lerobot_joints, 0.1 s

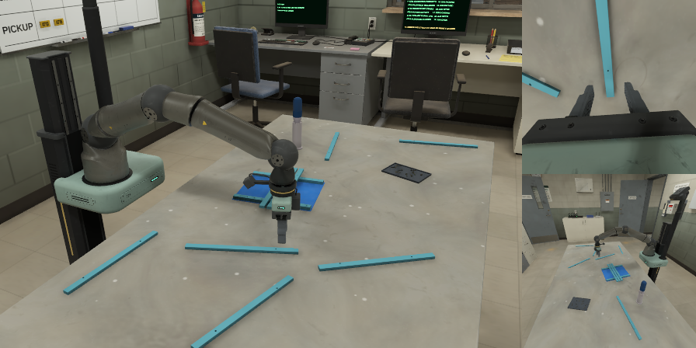R joints 18 61 25 54 -23 70 -17, 726 -89 62, 0 0 -100, -34 94 0, 50. Torso joints 430. Base. Camera 1144 -1056 725, -40 81 -42, 90 44 -2
{"j1.pos": 18.4, "j2.pos": 60.8, "j3.pos": 25.5, "j4.pos": 53.7, "j5.pos": -23.4, "j6.pos": 69.9, "j7.pos": -16.9, "grip.pos": 45, "t1.pos": 430.4, "forward.pos": 0.0, "left.pos": 0.0, "turn_left.pos": 0.0}

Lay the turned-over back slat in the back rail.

{"j1.pos": 21.8, "j2.pos": 58.1, "j3.pos": 26.7, "j4.pos": 63.2, "j5.pos": -25.1, "j6.pos": 64.1, "j7.pos": -15.4, "grip.pos": 45, "t1.pos": 431.3, "forward.pos": 0.0, "left.pos": 0.0, "turn_left.pos": 0.0}
